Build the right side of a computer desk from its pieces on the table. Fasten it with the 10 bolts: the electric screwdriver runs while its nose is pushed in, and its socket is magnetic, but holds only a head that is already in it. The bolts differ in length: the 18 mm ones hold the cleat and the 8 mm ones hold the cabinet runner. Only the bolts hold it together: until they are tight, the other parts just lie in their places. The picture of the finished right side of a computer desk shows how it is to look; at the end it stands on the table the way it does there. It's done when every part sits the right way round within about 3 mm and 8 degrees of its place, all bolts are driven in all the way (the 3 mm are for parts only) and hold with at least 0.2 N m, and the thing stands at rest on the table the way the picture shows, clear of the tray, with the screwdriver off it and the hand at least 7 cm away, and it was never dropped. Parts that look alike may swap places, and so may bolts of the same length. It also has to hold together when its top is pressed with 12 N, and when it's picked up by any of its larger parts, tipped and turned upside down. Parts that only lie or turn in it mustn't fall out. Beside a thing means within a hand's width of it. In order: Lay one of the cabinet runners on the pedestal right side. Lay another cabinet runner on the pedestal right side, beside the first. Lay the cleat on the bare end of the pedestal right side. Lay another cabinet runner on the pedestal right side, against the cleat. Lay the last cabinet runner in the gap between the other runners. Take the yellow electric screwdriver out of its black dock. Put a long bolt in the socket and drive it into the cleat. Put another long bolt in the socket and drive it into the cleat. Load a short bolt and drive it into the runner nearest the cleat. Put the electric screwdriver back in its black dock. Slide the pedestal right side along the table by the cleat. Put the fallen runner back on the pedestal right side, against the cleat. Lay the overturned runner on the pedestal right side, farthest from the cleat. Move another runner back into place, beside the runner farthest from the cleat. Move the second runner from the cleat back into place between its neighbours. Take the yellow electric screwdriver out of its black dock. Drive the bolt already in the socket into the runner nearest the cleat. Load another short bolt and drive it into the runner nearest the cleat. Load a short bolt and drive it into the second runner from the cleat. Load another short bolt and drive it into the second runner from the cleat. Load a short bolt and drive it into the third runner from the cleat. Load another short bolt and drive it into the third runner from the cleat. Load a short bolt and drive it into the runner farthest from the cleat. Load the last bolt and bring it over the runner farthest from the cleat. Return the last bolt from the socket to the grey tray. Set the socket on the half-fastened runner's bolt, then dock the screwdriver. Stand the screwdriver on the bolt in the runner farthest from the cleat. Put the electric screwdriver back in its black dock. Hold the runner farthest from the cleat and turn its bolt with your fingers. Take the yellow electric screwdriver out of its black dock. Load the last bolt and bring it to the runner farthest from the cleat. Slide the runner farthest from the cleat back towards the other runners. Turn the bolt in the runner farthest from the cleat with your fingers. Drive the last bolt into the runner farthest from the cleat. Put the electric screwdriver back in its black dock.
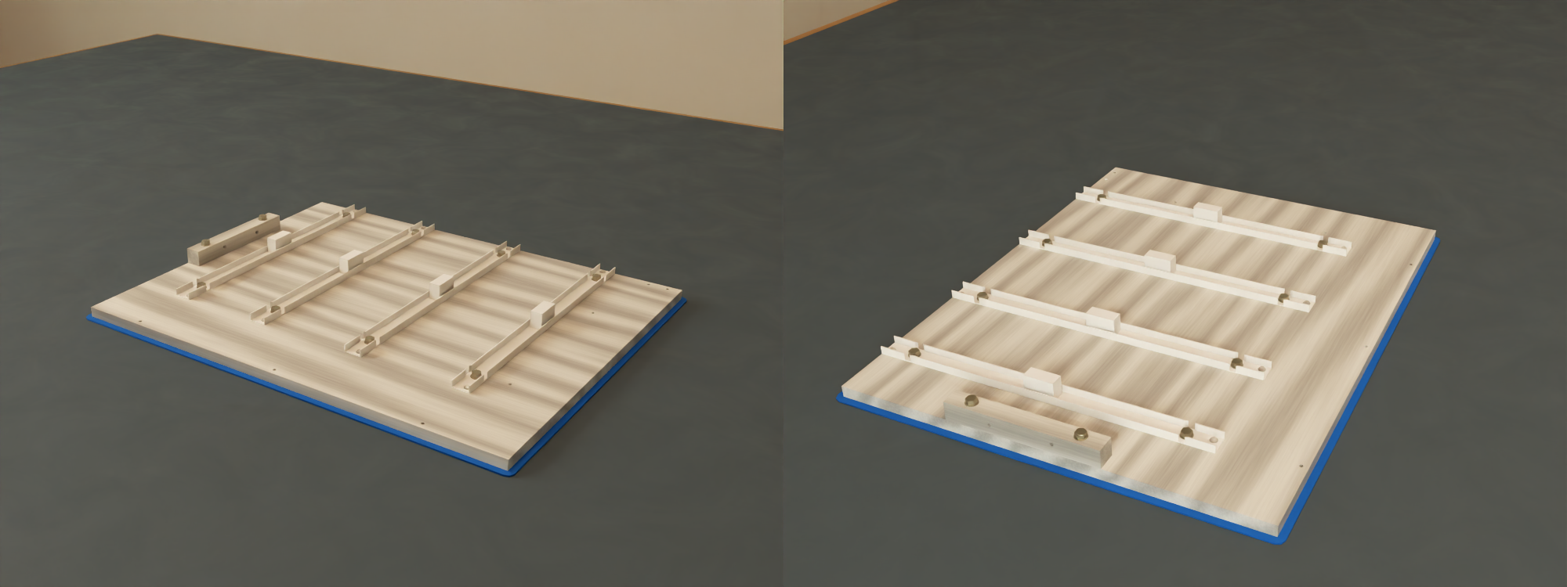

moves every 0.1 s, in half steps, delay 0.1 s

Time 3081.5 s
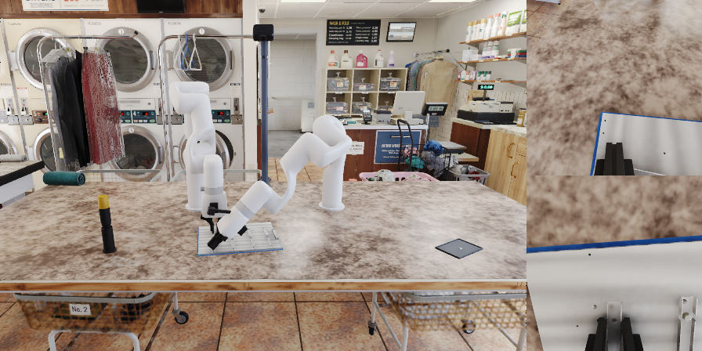C516 R450651585499600500600501509011e424516652 L453648546431571485480501598007e565556600

L500498500502532500500e529522483
L500498500500532500500
L498496501500532502500
L502500499500520500500
L502500499502508500500
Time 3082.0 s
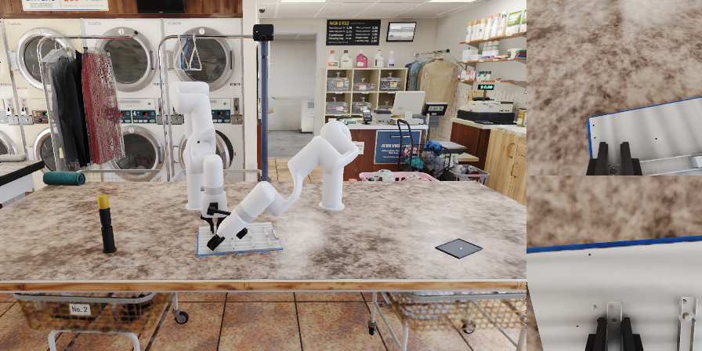C516 R450651585499600500600501509011e424516652 L453648546430571503505500600010e570560596

hold
L502504499500500500500
L500500498
hold
hold
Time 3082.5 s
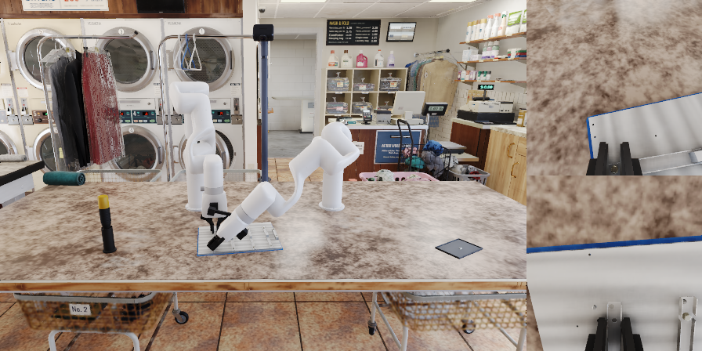C516 R450651585499600500600501509011e424516652 L453648546430571505507500600010e571561596

hold
hold
hold
hold
hold
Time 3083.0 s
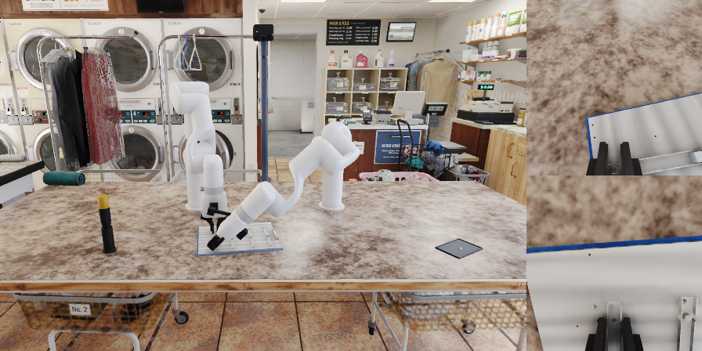C516 R450651585499600500600501509011e424516652 L453648546430571505507500600010e571561596

hold
hold
hold
hold
hold
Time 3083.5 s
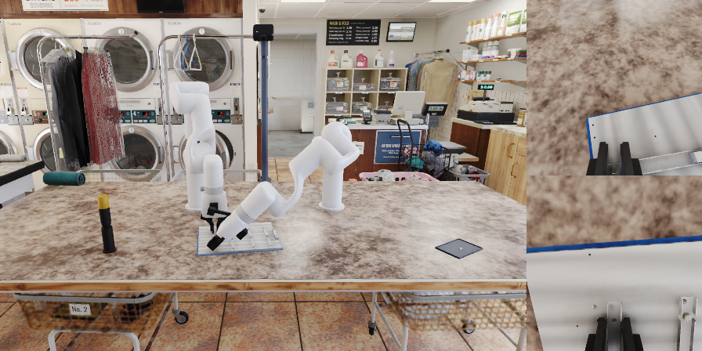C516 R450651585499600500600501509011e424516652 L453648546430571505507500600010e571561596

hold
hold
hold
hold
hold
